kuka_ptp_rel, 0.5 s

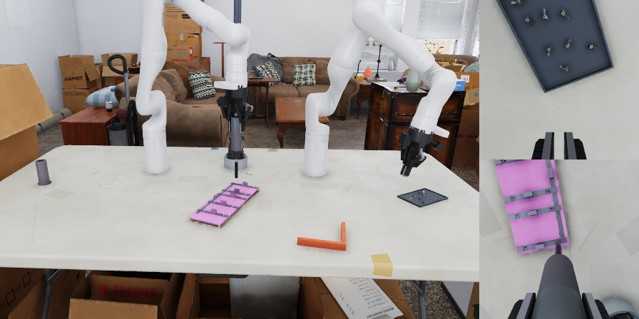R joints 46 16 -22 102 6 63 -103, 232 16 241, -1 0 -100, -54 -84 0, 38. L joints -20 37 51 110 -37 63 -8, 309 602 116, 1 -21 -98, 99 14 -2, 8. Camera 1581 92 585, -94 -4 -33, -5 100 0

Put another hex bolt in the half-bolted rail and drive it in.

R: GRIP(28.1)
L: PTP_REL {A1 -4.15, A2 3.37, A3 3.84, A4 -2.88, A5 -6.78, A6 1.99, A7 -10.85}
L: GRIP(9.0)
